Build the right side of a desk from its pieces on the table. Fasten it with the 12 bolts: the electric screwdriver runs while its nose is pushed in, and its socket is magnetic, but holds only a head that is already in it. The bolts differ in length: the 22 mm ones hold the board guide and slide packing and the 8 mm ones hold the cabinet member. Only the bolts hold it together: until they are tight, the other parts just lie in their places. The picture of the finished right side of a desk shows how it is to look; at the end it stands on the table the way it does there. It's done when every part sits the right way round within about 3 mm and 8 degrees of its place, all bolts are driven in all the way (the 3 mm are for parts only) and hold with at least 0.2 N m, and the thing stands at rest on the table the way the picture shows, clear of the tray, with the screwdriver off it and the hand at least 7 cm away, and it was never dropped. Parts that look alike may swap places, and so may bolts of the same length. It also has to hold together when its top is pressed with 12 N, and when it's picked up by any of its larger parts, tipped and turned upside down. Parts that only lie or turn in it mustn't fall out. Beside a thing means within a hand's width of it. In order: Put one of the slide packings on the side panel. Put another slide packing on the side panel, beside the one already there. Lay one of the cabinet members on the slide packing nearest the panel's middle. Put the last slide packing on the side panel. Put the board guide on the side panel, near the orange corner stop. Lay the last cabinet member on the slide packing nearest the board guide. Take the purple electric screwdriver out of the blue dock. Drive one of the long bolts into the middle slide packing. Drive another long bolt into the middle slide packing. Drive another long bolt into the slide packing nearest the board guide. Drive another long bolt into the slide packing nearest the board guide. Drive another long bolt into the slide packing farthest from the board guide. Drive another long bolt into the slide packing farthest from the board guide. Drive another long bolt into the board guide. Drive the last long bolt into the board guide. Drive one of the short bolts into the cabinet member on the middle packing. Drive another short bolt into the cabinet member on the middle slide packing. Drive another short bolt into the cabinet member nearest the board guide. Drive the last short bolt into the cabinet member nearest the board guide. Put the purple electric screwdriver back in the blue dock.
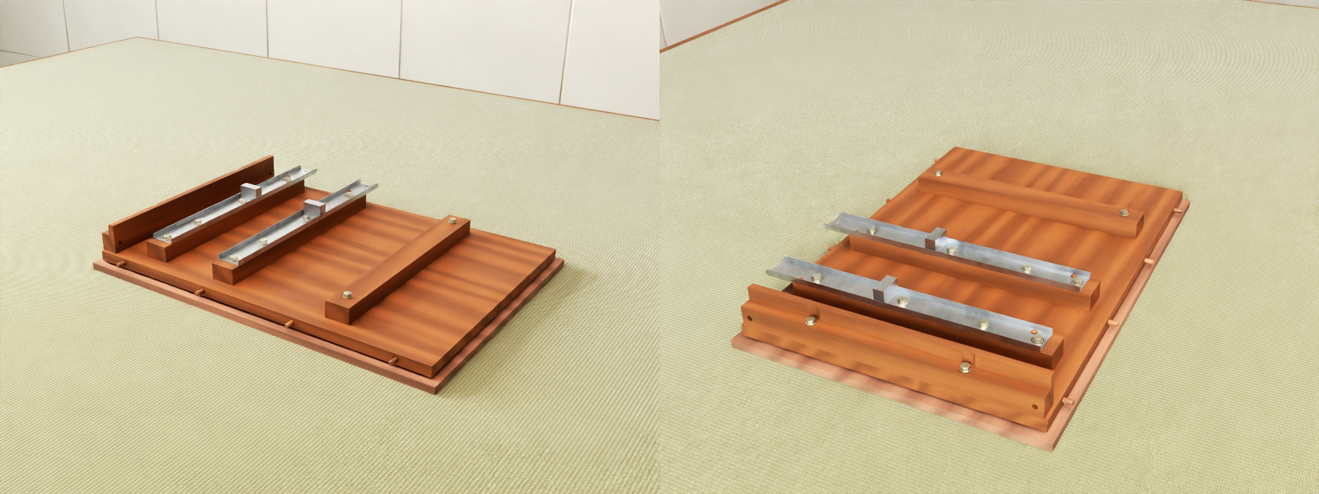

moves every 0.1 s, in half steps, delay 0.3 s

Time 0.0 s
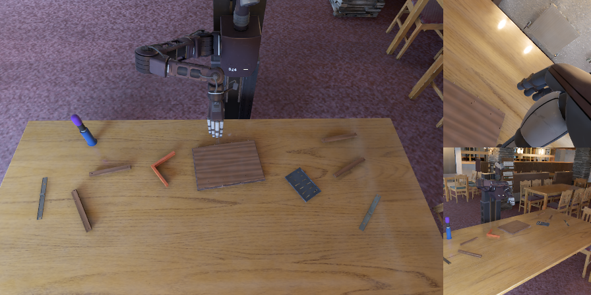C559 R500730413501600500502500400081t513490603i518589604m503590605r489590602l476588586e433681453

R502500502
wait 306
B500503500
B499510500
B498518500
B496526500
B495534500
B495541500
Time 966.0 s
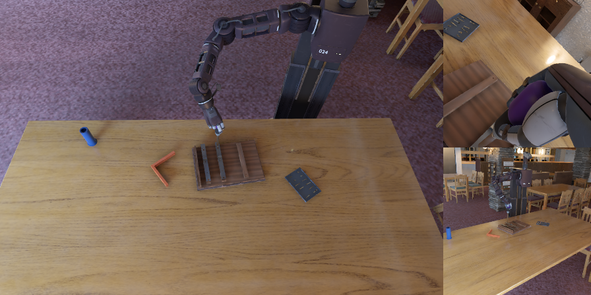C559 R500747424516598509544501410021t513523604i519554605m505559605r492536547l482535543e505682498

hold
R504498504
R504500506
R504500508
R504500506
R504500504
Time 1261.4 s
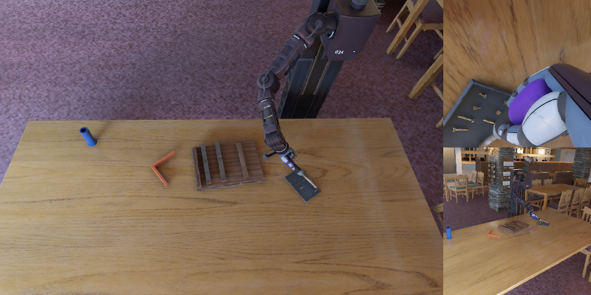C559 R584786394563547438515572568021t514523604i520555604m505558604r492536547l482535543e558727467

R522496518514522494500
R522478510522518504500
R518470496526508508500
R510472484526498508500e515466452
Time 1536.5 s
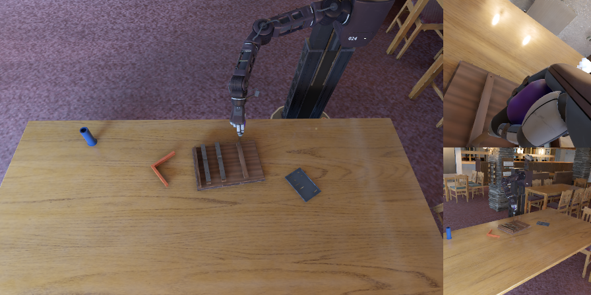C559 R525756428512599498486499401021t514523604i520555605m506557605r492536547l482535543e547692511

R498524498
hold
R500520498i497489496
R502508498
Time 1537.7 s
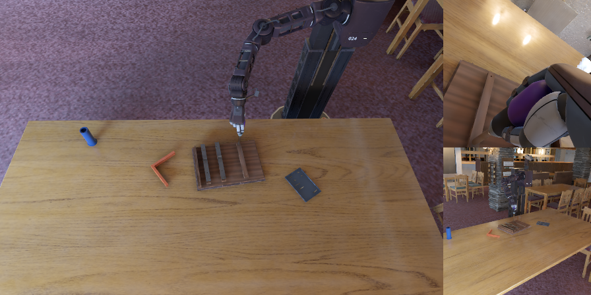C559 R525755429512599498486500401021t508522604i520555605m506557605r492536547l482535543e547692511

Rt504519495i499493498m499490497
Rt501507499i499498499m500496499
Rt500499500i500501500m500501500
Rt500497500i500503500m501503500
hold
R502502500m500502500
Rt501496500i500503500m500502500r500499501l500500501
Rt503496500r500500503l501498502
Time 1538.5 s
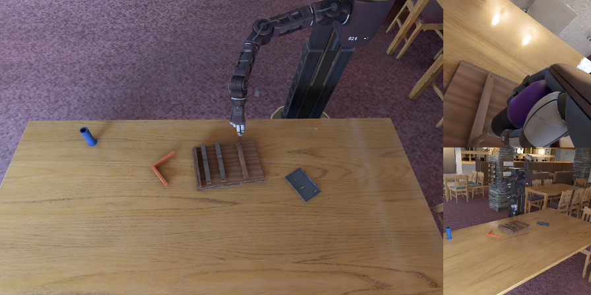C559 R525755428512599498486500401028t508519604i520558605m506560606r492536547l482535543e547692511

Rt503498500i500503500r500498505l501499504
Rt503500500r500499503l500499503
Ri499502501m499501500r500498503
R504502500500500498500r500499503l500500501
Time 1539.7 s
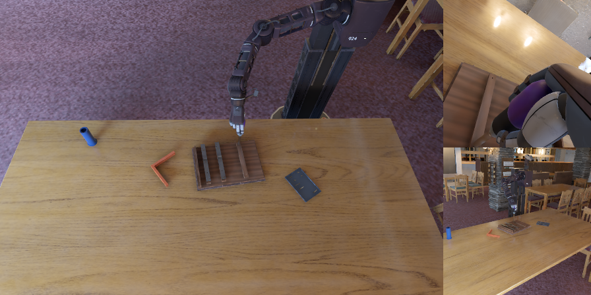C559 R525755428515599498486500401034t512516604i519562605m505563605r492534556l482533550e547692511

Rt501511499i500493499m500494499r500500497l500500498
Rt502517497i500491499m500492498
Rt501511497i500495499m500495498r500500497
Rt501514496i499496499m500495498l501500498
Rr500500498
Rt501516496i499493499m500492499r500500498l500500498
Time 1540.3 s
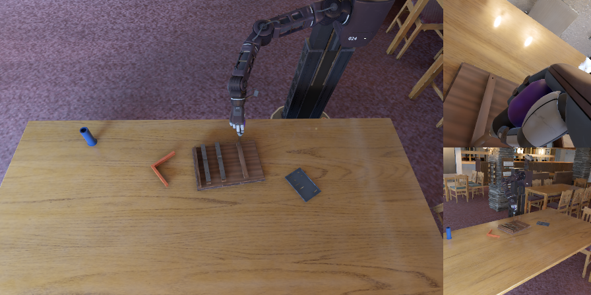C559 R525756428515599498486500401023t513521604i520556605m505558604r492534553l482533548e547692511

Rr500500498l500500498
Rm500492498r500500498
Rt501517495r500500498l500500498
Rr500500498
Rr500501498l500501499
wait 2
Rr499501499l500501499
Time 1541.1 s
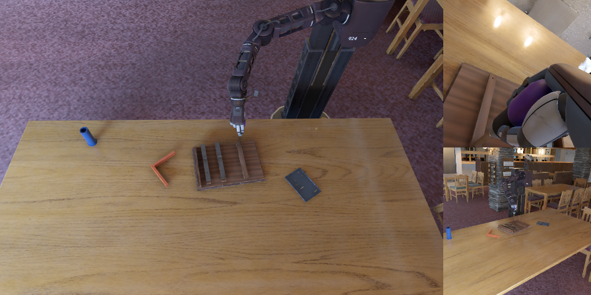C559 R525755428515599498486500401022t513521604i519555605m505557605r492535548l482534543e547692511

hold
R502502500500498500500
R502502500500492500500r500501499
R504500500500484500500
R504496500500478500500
R502494500500478500500
R502492500500480500500
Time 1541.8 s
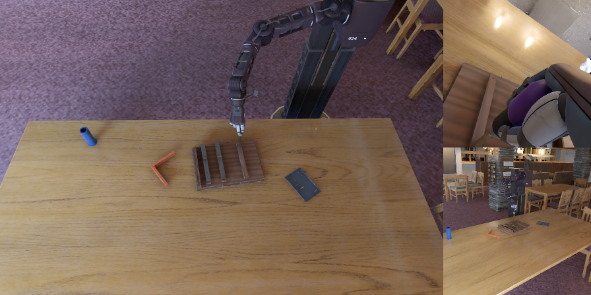C559 R525755428515599498490500401022t513521604i519555605m505557605r491536547l482535543e547693510

R502488500500494500500
R504486500500508500500
R506482504498516502500t500517495
R506482504498516500500
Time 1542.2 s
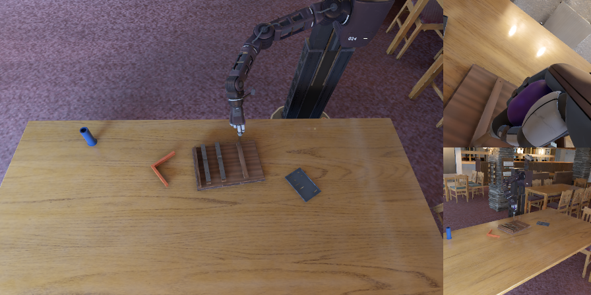C559 R525755428516599501503500400022t513521604i519555605m505557605r491536547l482535542e548694507

R502486504
hold
hold
hold
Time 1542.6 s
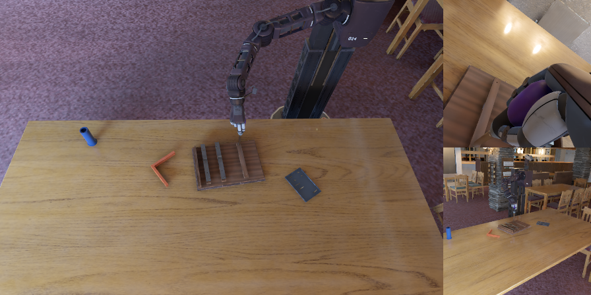C559 R525753428515599499494500400022t513521604i519555605m505557605r491536547l482535542e547692510

hold
R504496502
hold
hold
hold
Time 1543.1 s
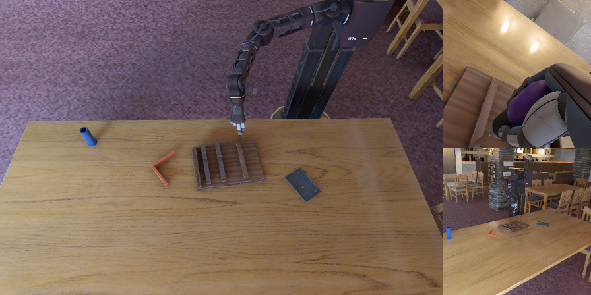C559 R525752428516599498494499400022t513521604i519555605m505557605r491536547l482535542e547692511

hold
hold
Rt502516496
hold
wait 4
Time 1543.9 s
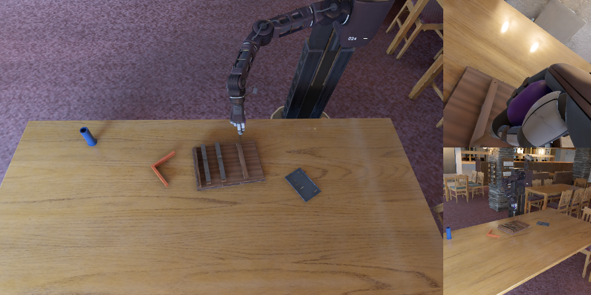C559 R525752428516599499494500400022t513521604i519555605m505557605r491536547l482535542e547692511

hold
hold
hold
hold
Rt501516495
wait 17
Rt500516496
hold
hold
hold
Rt501516495
hold
Rm499492497
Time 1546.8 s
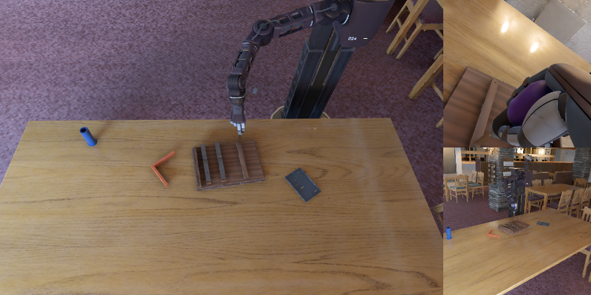C559 R525752428516599499494500400022t513521604i519555605m505557605r491536547l482535542e547692511

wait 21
Ri499493498
hold
hold
hold
hold
hold
hold
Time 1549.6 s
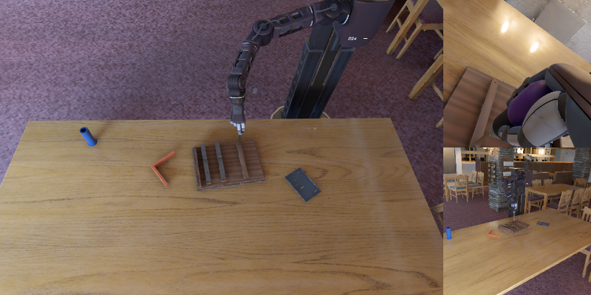C559 R525752428516599499494500400022t513521604i519555605m504557605r491536547l482535542e547692511

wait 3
R502490502
R504480502500502502500
R504470502
R504462502
R502462502
R502464500
R502474500
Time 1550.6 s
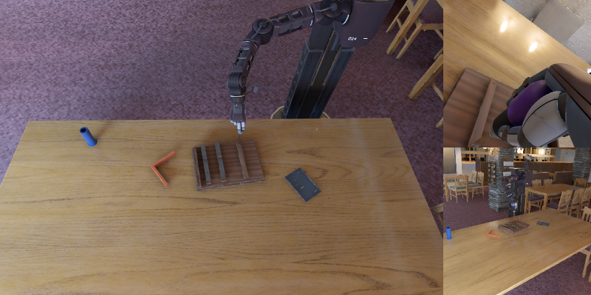C559 R525749428515599498493499400022t513521604i519555605m504557605r491536547l482535542e546690512

hold
R504494502
hold
hold
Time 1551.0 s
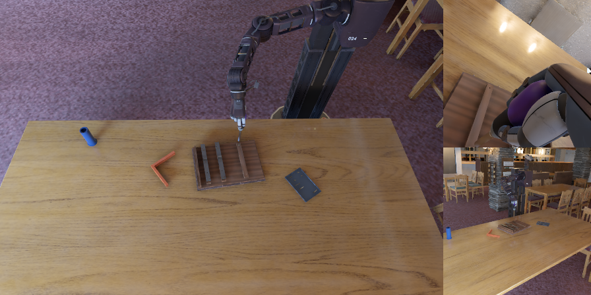C559 R525743428515599498493499400022t513521604i519555605m504557605r491536547l482535542e546688513

hold
B503497500
B510487500
B521475500
Rt500515496 B529465499
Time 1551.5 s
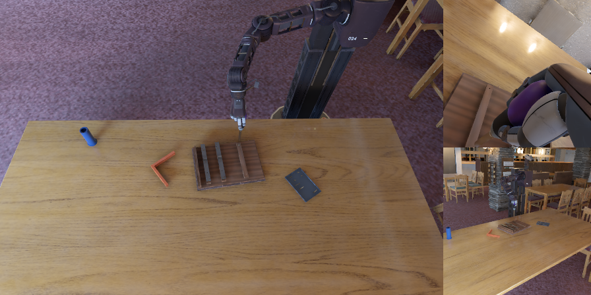C559 R525743428515599498493500400022t513521604i519555605m504557605r491536547l482535542e545688512

B533461499
Rm501491496 B531462499
B524470500
B514483500
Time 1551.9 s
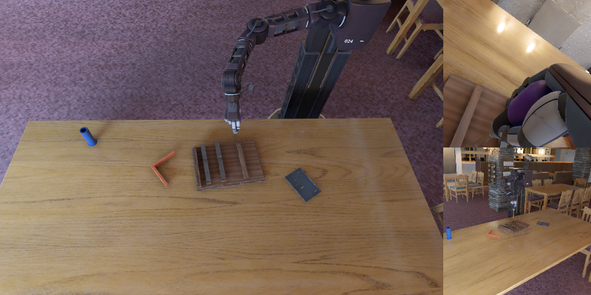C559 R511744417515599498493500400022t512521604i519555605m504557605r491536547l482535542e533689501

Rt501516496
hold
hold
hold
